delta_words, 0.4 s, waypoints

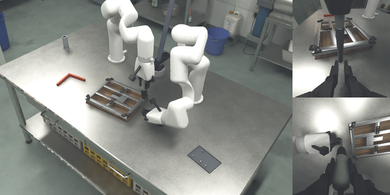R 25 973 1229, 0 100 -1, -74 1 67, 31. L 44 1175 1211, -66 41 63, 70 0 72, 14. Camera 1989, 2 66 75, 100 -3 0

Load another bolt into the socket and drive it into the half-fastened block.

R left 1 up 25 tipaway 0 close 31 L right 36 up 6 near 35 tipaway 0
